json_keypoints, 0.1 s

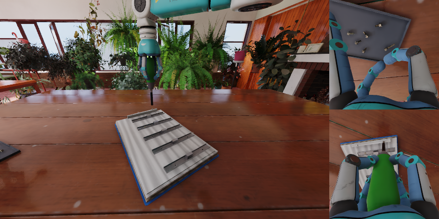R 603 -170 176, 1 -1 -100, -71 -71 0, 27, tips 0 -21 122, 20 0 122, 0 19 122, -21 0 122. L 513 310 32, 0 0 -100, 25 -97 0, 2, tips 0 9 109, 90 0 114, 0 -7 107, -93 0 112. Base. Head -24 25. Camera 162 -37 243, 83 -36 -42, -40 -92 0
{"right": {"points": [601.3, -168.7, 296.4, 619.3, -153.4, 176.5, 586.3, -186.5, 176.4], "thumb": [0.0, -20.8, 121.9], "index": [20.1, 0.0, 122.1], "middle": [0.0, 19.3, 122.5], "ring": [-20.7, 0.0, 122.0]}, "left": {"points": [512.9, 310.0, 152.4, 515.5, 299.4, 32.4, 510.0, 320.7, 32.4], "thumb": [0.0, 8.7, 108.7], "index": [89.8, 0.0, 114.0], "middle": [0.0, -6.7, 107.5], "ring": [-92.5, 0.0, 111.6]}, "base": [0.0, 0.0, 0.000], "head": [-0.415, 0.437]}

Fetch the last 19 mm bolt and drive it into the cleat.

{"right": {"points": [594.7, -163.6, 331.1, 607.6, -153.5, 211.1, 584.9, -176.2, 211.1], "thumb": [1.0, 10.2, 100.9], "index": [-19.9, 3.0, 89.1], "middle": [2.0, -22.7, 85.0], "ring": [17.3, 3.0, 93.0]}, "left": {"points": [513.2, 309.3, 152.9, 513.2, 293.6, 33.0, 513.8, 324.2, 32.9], "thumb": [0.0, 11.7, 111.2], "index": [94.2, 0.0, 110.1], "middle": [0.0, -12.2, 111.4], "ring": [-96.0, 0.0, 108.5]}, "head": [-0.417, 0.437]}
